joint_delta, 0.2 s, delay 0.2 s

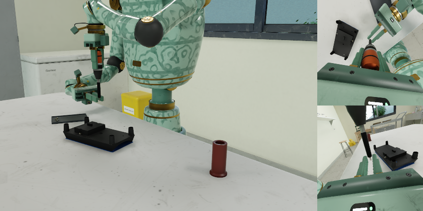R joints 6 6 -16 81 120 -89 108, 354 11 108, 0 100 -7, 100 0 0, 15. L joints 67 16 -73 113 121 -138 83, 354 22 243, 0 0 -100, -86 -50 0, 36. Torso joints 388. Base. Camera 968 1070 395, -64 -72 -25, -75 66 0

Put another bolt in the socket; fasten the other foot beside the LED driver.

R499506503497509494494500 L515503504495514501495490
